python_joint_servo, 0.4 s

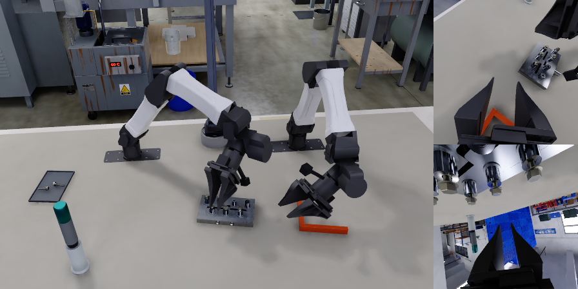R joints 51 38 71 65 149 83, 437 -29 93, 70 -50 -51, 58 82 0, 21. L joints -2 22 109 34 42 110, 467 160 90, 21 -74 -64, -96 -27 -1, 45. Camera 1211 -80 847, -81 6 -58, 8 100 -1
right.servo_j([0.894, 0.655, 1.246, 1.135, 2.603, 1.449])
right.gripper.move(0.021)
left.servo_j([-0.036, 0.380, 1.896, 0.587, 0.731, 1.924])
left.gripper.move(0.045)

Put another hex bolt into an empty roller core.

right.servo_j([0.694, 0.528, 1.447, 1.013, 2.572, 1.374])
